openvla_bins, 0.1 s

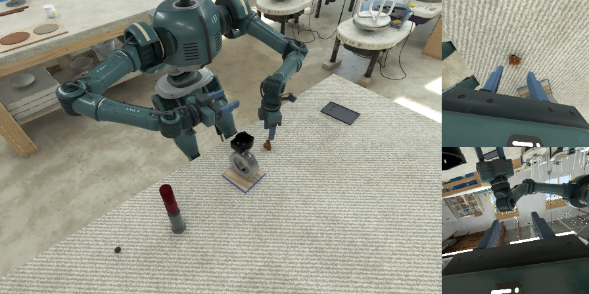R 22 -152 856, 78 -43 46, -63 -55 55, 66. L 188 -61 1059, 6 69 73, 16 71 -68, 51. Base. Camera 836, -5 -68 -73

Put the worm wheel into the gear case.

128 128 128 128 128 128 153 128 130 131 128 128 128 119 128 128 128
